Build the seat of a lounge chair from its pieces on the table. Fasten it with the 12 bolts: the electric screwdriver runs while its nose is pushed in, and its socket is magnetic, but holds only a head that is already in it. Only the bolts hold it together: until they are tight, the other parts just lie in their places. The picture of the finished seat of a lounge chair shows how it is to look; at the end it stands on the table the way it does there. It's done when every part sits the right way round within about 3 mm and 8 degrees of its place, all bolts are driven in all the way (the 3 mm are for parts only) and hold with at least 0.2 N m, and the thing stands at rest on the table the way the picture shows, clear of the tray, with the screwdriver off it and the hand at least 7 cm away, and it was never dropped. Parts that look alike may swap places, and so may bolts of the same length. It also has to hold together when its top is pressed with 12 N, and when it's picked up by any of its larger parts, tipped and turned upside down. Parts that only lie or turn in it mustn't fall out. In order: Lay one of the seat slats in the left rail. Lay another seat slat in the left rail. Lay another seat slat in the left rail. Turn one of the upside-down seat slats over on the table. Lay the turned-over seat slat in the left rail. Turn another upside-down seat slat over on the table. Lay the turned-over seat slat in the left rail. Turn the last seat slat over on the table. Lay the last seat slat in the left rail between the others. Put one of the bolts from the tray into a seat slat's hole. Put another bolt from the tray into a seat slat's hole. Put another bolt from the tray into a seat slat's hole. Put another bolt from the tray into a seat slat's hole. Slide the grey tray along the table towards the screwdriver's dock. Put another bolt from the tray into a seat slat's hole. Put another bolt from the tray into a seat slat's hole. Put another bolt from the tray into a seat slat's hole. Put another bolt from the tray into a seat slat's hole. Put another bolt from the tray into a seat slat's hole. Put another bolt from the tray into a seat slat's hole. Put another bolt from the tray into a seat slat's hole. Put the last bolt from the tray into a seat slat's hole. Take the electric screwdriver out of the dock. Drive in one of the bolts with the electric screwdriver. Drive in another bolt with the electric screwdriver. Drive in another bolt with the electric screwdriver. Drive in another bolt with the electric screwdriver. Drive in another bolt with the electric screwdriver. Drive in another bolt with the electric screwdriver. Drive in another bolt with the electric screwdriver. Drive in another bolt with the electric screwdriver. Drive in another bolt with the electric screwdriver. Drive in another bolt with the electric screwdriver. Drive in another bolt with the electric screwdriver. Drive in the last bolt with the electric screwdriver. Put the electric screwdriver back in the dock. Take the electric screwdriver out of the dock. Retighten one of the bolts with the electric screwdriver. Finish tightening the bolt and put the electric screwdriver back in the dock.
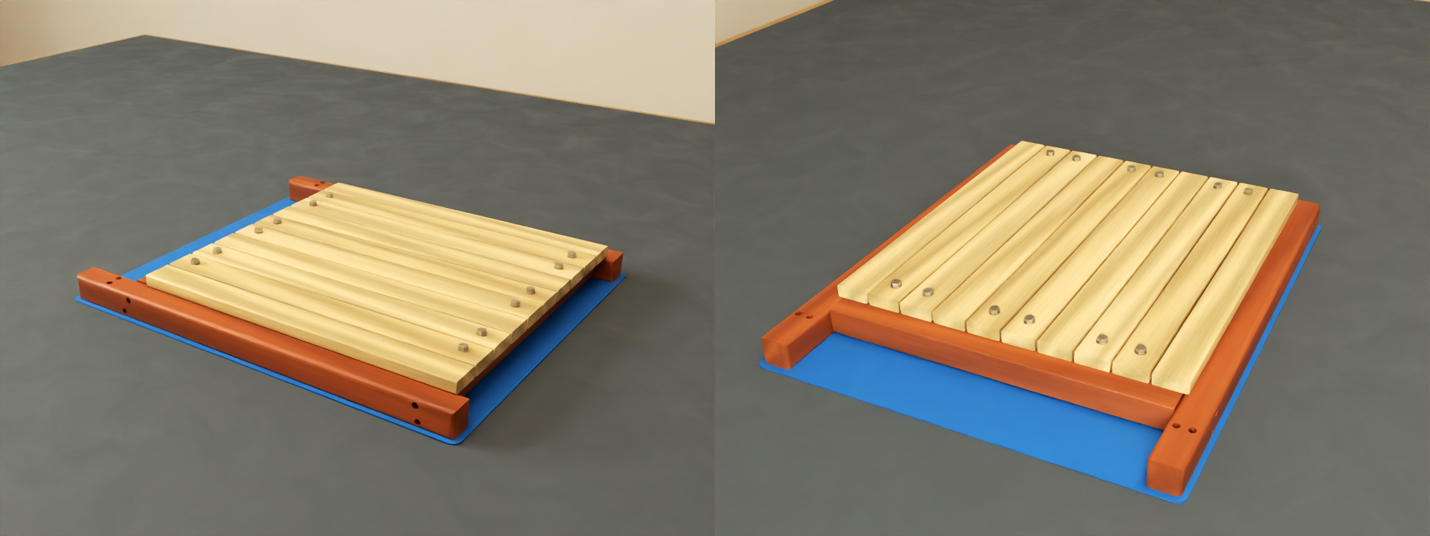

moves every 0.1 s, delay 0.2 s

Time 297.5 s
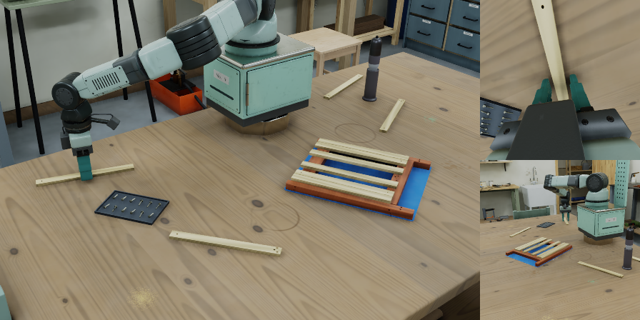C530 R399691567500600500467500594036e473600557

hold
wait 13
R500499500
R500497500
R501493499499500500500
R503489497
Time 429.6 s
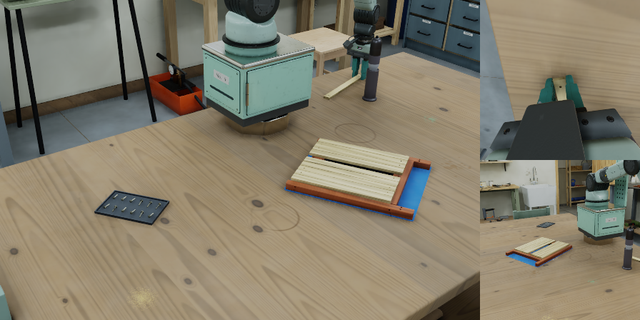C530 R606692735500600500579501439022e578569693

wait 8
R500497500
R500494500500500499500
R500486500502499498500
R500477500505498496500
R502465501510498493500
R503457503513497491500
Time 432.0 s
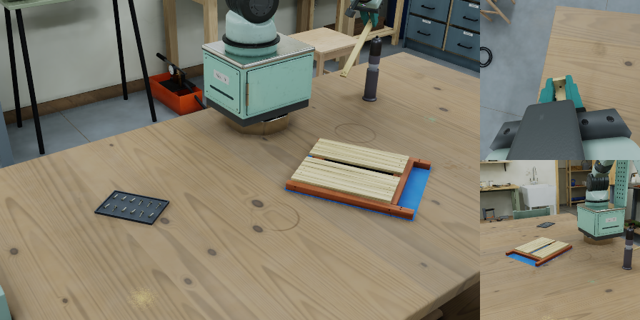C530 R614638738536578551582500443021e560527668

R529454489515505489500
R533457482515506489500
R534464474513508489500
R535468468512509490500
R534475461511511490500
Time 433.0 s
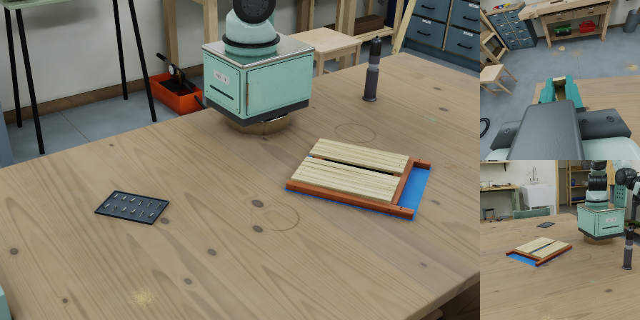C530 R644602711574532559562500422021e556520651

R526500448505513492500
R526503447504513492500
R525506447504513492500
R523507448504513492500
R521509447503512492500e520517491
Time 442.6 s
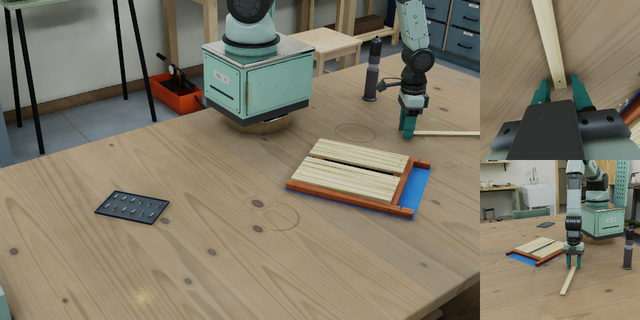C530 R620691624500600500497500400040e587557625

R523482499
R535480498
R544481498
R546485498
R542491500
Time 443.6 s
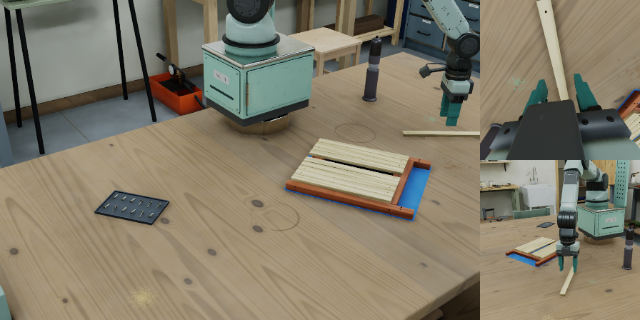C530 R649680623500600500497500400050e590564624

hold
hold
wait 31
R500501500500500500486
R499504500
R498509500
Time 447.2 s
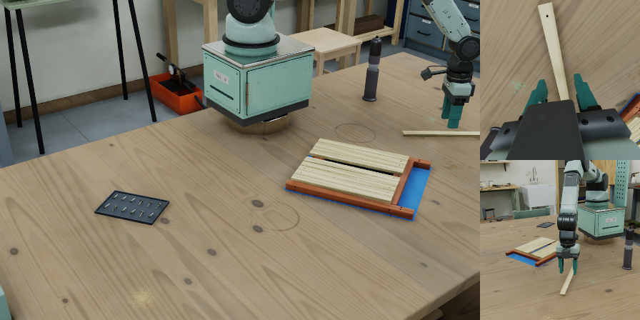C530 R650682623500600500497500400050e591567625

R497514500
R497517500
R498516500
R499512500
R499508500
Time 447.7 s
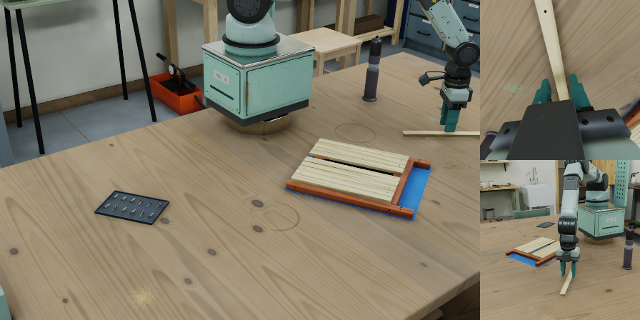C530 R649687623500600500497500400036e592570624

R500504500
R500502500
hold
hold
R500500500500500500464
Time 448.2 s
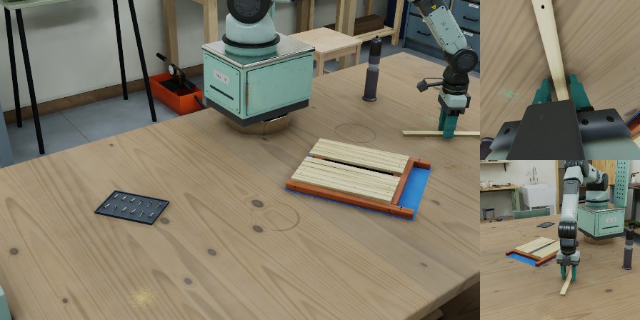C530 R648691623500600500497500400036e593572624

hold
hold
hold
hold
hold
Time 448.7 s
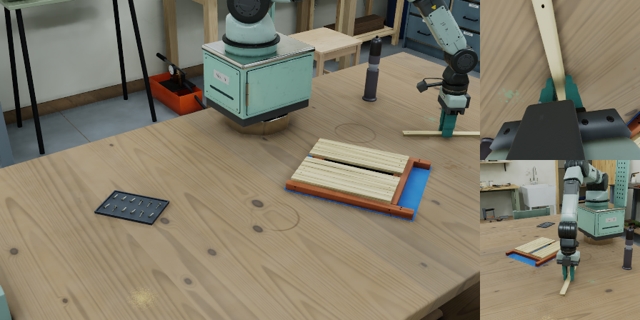C530 R648691623500600500497500400021e593572625

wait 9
R500498500
R500496500
R498492499
R495489497501501500500
R490484492501503500500
R484482488500504501500
R477481483500504501500
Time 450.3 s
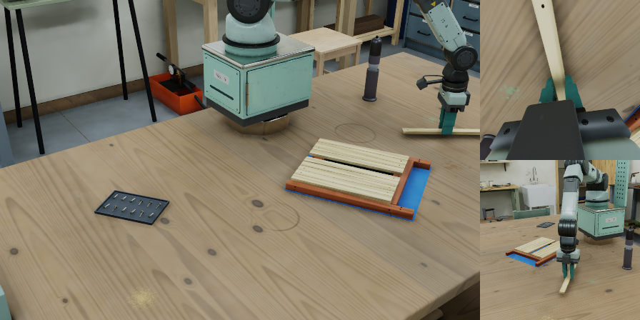C530 R647687622500600501496501400021e591567623

R470483478500505501500
R463484473500506500500
R459487471500506501500
R456489468500506501500
R456491468500506501500
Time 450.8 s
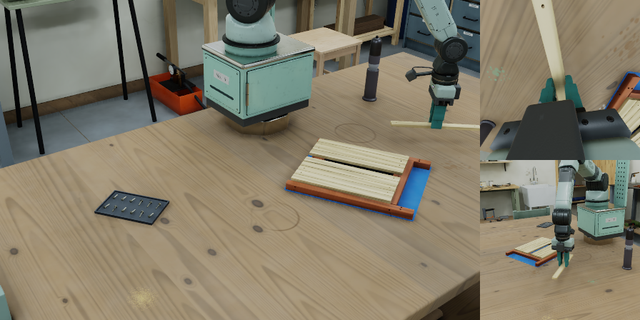C530 R635679613500600500488500401021e585556618

R457492469500506501500
R458493469500506501500
R457495469500506501500
R457496469500506501500
R457497469500506501500
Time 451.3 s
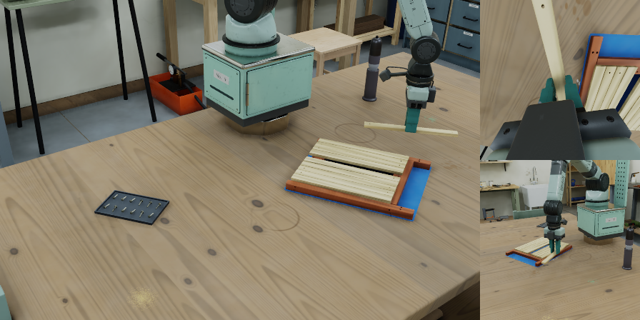C530 R612674598499600500477500403021e573545608

R457498468500506501500
R457500469500506501500
R457502469500506501500
R461506472500505501500
R464508475500505501500
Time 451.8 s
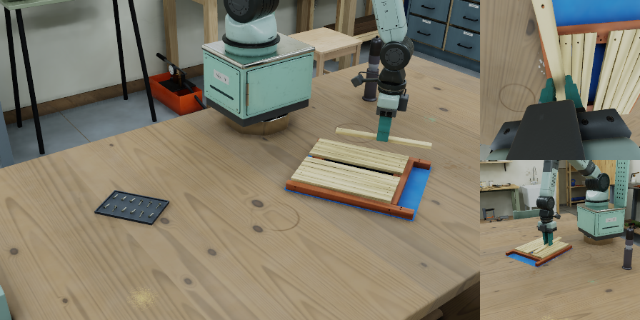C530 R587673580498600501466500406021e559539595

R472511481500505500500
R479513485500504500500
R488513491500503500500
R494511495
R497508498
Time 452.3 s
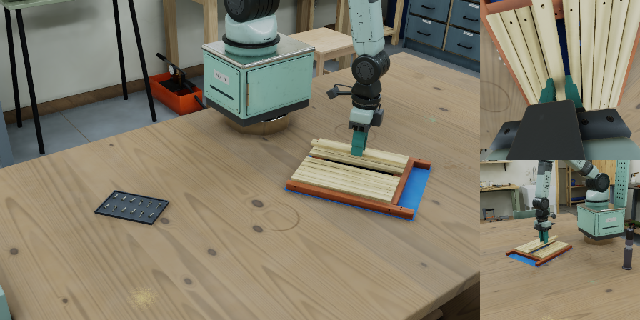C530 R573678571497600501459500409021e554542587

R500505499
hold
hold
hold
hold
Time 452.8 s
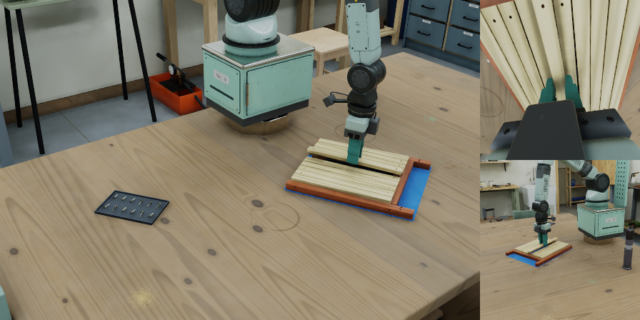C530 R571681569497600501458500409021e554545585

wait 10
R500501500
R499502500
R499503500
R500504500
R501504500
R500504500
R500504500
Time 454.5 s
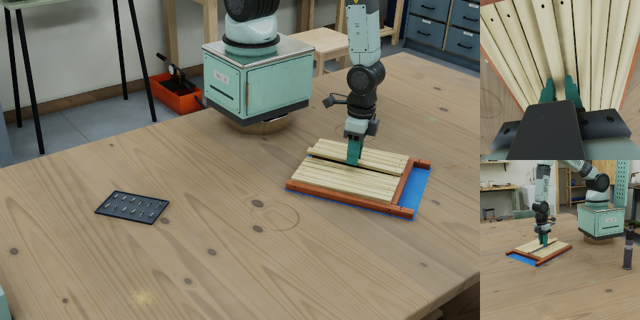C530 R571683569497600501458500409021e555546584

R500504500
R500503500
hold
R500501500
hold
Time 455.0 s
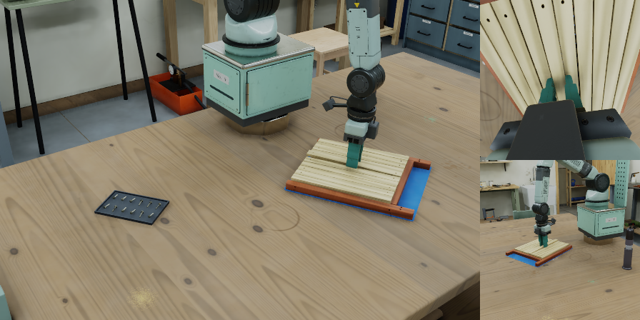C530 R571685569497600501458500409021e556548584

hold
hold
R500501501500500501515
R500501501500500501506
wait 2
R500500499
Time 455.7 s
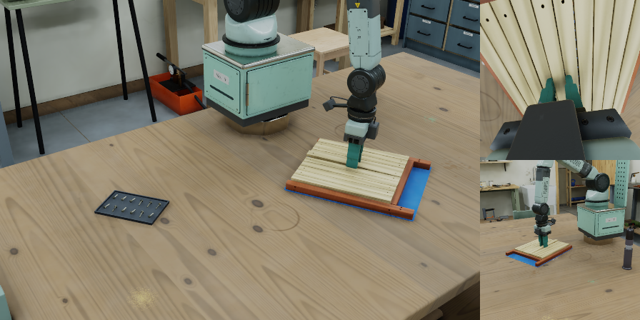C530 R571685570497600501458500409027e556548584

R501499499500500500500
R505497497500500500480
R512496494500500499500
R521496491
R529498487499500498500
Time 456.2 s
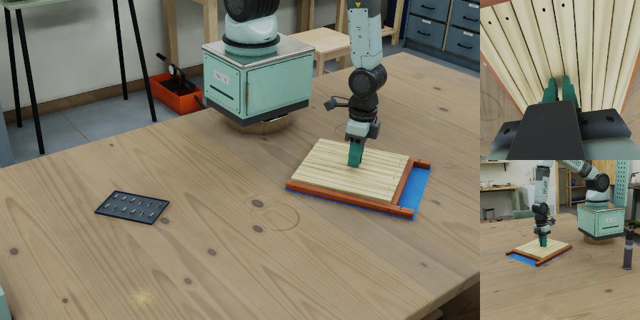C530 R573684568497600501458500409003e556547584

R533499486
R529500487499500498500
R523502490
R512505494
R505506497
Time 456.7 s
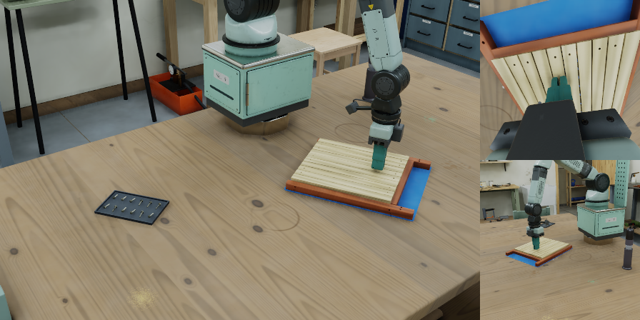C530 R587683562500600500458500409003e559551583

R501505499
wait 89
R501500500
R500498499
R499494499500499500500
R495489499500498500500
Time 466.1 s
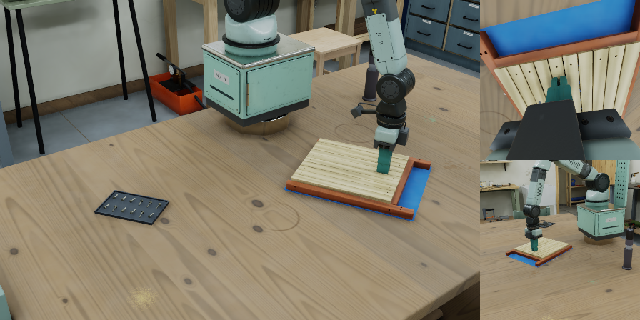C530 R589685561500600500458500409003e560553583

R487485498500495500500
R477484496500491500529
R466486493500486500500
R457489492500483500500
R449491491500481500500
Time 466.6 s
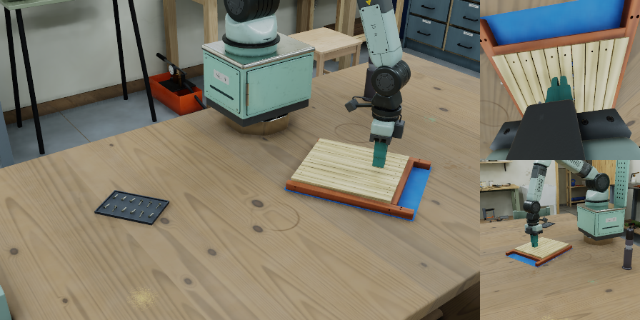C530 R582678560500600500466500406004e552546582

R448494492500481500500
R444496490500480500500
R444497490500480500500
R445497490500480501500
R444498490500481501500
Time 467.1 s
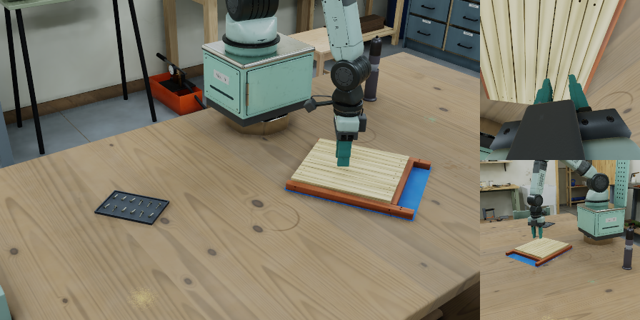C530 R558675556501600500497500400032e535540577

R445499490500481501500
R448499491498482501500
R448499490496482502500
R450500489493483503500
R453501488491484505500
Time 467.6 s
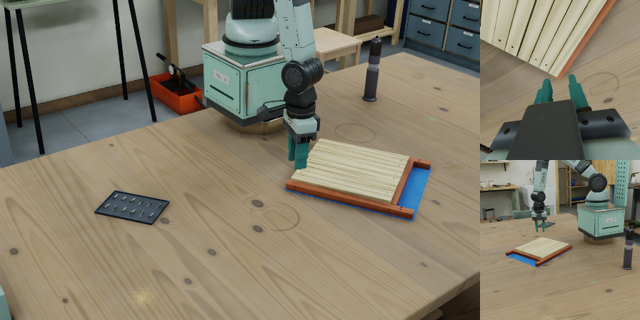C530 R530674552500600499531499405032e514538573

R456501489490485505500
R457500489489485506500
R458500490489486506500
R458499488488486507500
R456500488488486508500
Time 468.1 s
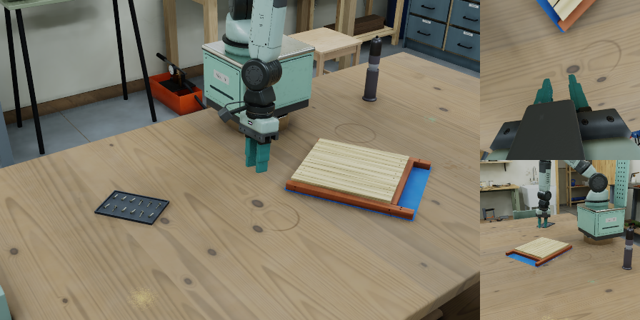C530 R506674547495599484557489419032e521538574

R456500488488486510500
R456500489488486510500
R456500489488486511500
R456501489489487511500
R457502489489487511500
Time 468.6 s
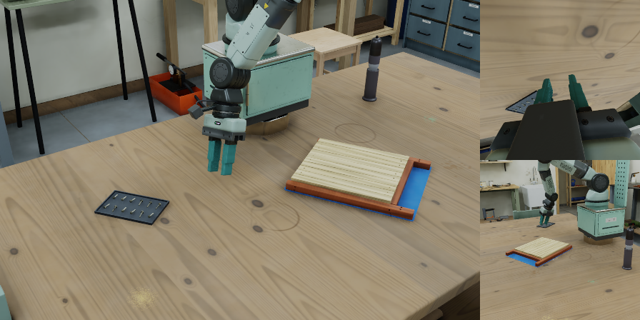C530 R484674541488592462578485439032e536553568

R456502489489488511500
R454502488489488512500
R455503488489490512500
R452504489487492511500
R450505489486495509500
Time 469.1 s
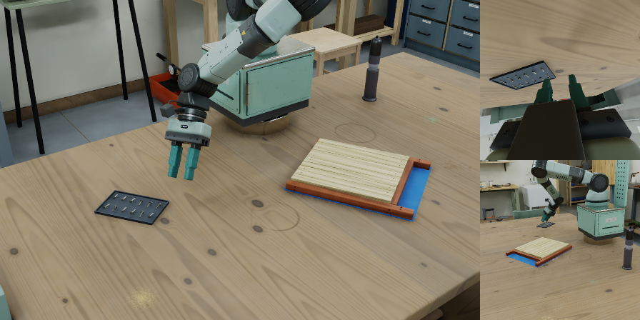C530 R461675536482580442592493461032e531574558

R450505489485497507500
R450507489484499507500
R457509491485500505500
R466510493487500503500
R476510496491500502500
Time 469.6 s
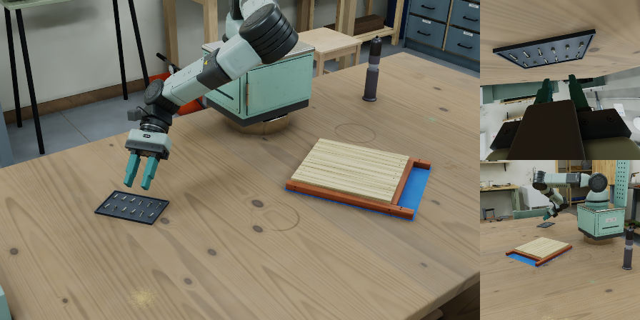C530 R433678530476558422595500470032e507598551

R486509498494501502500
R494507499
R498505499499500500500
R500502499
hold
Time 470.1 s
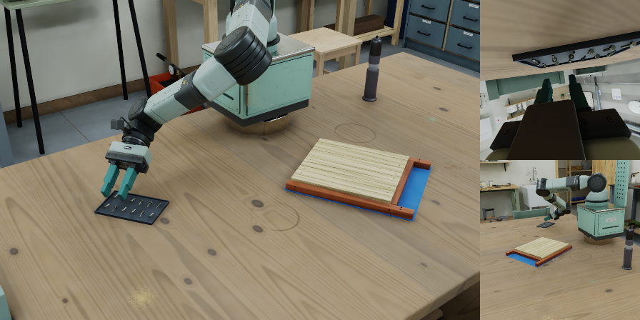C530 R424682528473547416595500470032e499606552

hold
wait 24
R500500500500500500479
hold
hold
hold
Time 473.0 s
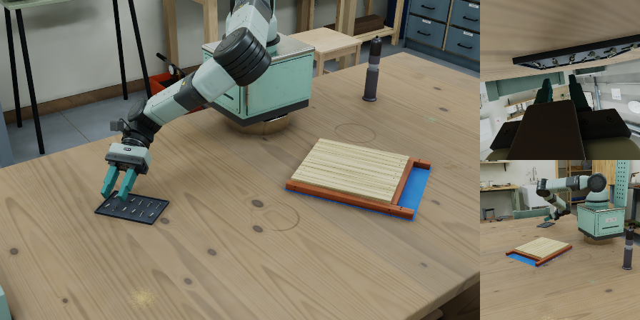C530 R424682528474547416596500470021e499606552

R500501500
R500503500
R500506500
R500509500
R500510500
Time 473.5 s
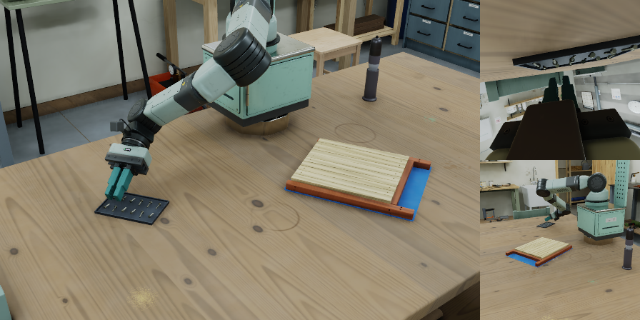C530 R424683528474547416596500470011e499606552

R500509500
R500507500
R500506500
hold
R500502500
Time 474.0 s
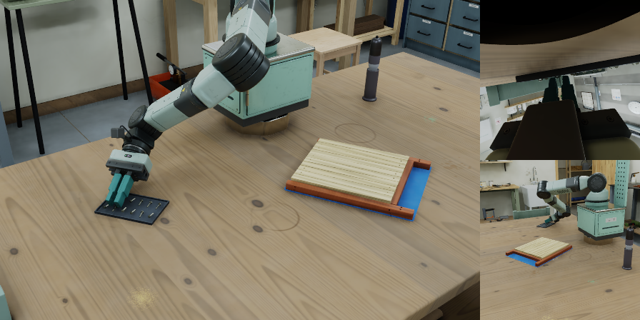C530 R424688528474547416596500470011e498610552

R500501500500500500489
hold
hold
hold
hold
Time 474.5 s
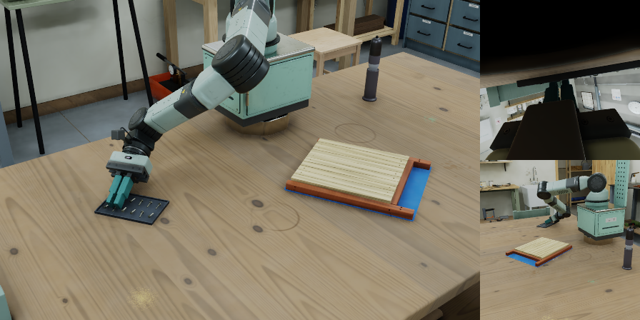C530 R424688528474547416596500470006e498610552

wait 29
R501499500
R501497500
R503493500
R505490500500501500500
R513486499499502498500
R521484499499503495500
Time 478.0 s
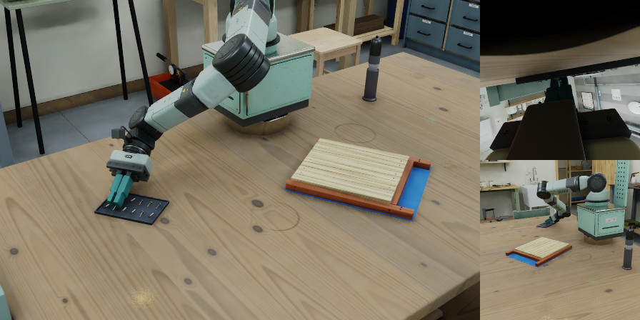C530 R425687528474547416596500470006e499609552

R530484500499504491500
R536487501499505488500
R541489501500507485500e521464501
R544491503501508483500
R545493504502508482500
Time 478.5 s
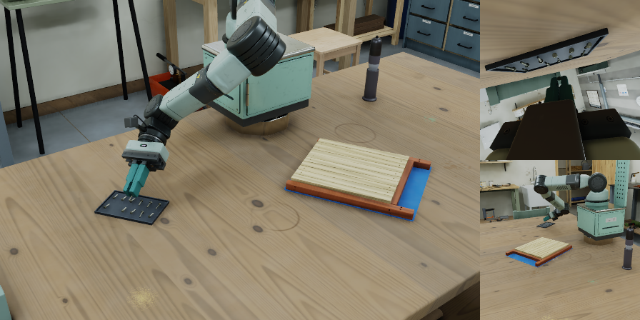C530 R437679528474549417593489465006e508598551

R545495505502508482500
R544496505502508482500
R543496505503508482500e512464510
R543496505503509483500
R543496506504510483500
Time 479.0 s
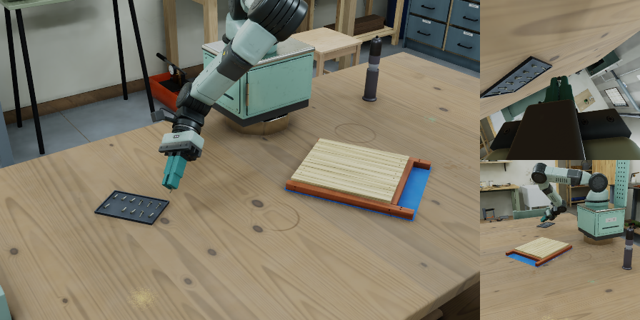C530 R462676530479559422577460450006e520576555

R544497507504510483500
R545496507504510482500
R545497508504510483500e508470515
R544497508504510484500
R544497509504511484500
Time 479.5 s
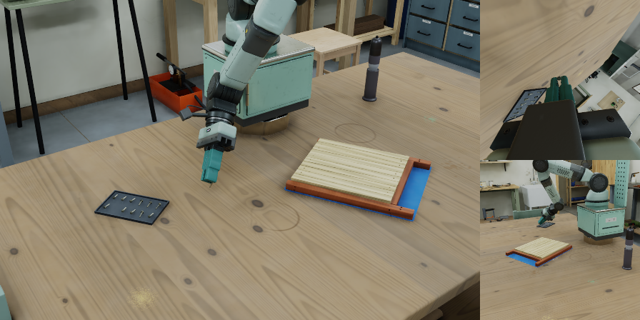C530 R484674533486568428551443435006e526559562

R545497509505512484500
R544497510505512484500
R544498510505512485500
R545498510505512485500
R543498510506512485500e504484513
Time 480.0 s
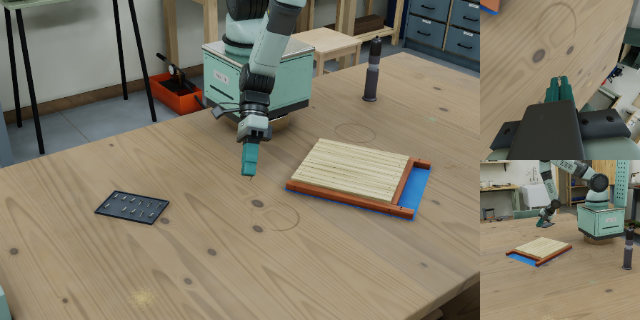C530 R505673537491576435523438425006e531550568

R543499511506512485500
R543499512506513486500
R544500513506513486500
R542500513506512487500
R542499513507513487500e505493508
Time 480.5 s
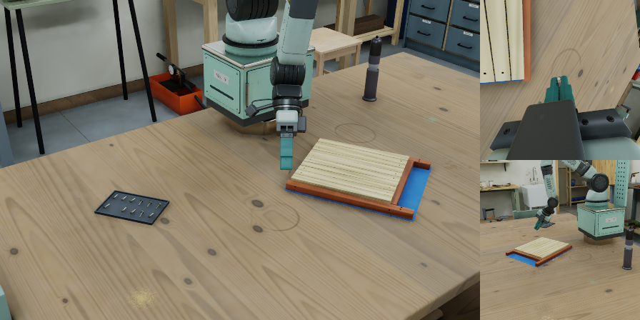C530 R530672543499583445486445418006e536541576

R543499513507514487500
R543499513507514487500
R542499514507513488500
R543500515508514488500
R541500515508514489500
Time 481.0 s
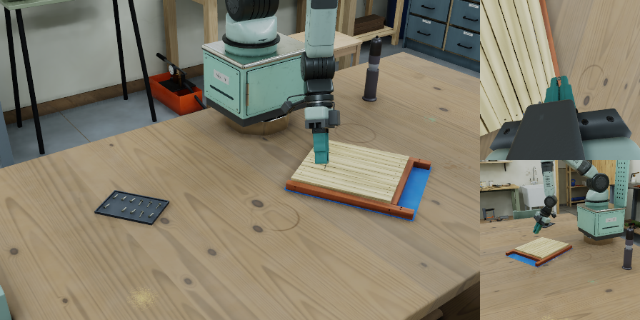C530 R552672549507588454455461420006e541538581

R541501516508514489500e508501504
R542501516508514489500
R542502517508514489500
R543502519508513490500
R541503520508511492500
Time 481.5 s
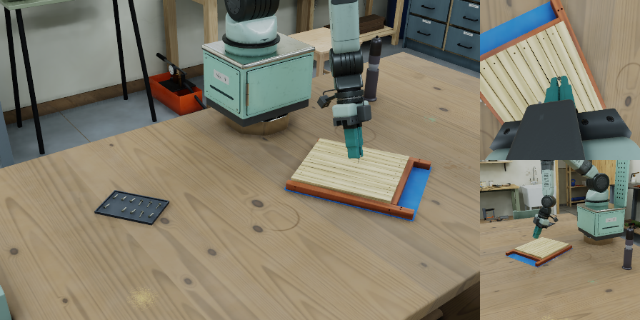C530 R574672557514592464430483431006e546539584

R540505521507509493500
R536508520505506495500e516511503
R531510517503503497500
R522511513502501498500
R514510509
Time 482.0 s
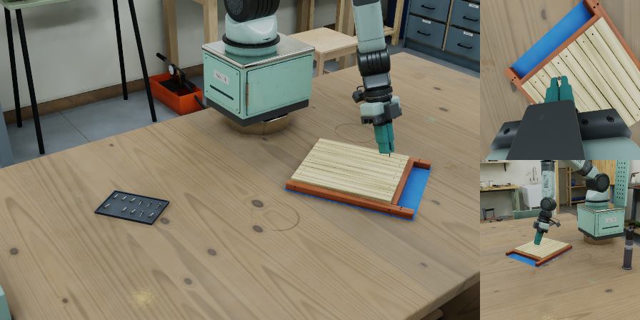C530 R594675567520594471418500443006e556544587

R507508505
R504505503
R501503501
hold
hold
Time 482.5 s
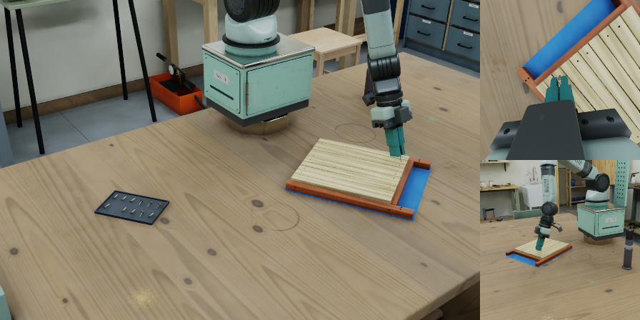C530 R599679570521594472418502443006e559547586

hold
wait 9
R500503500
R500507500
R500509500
R500509500
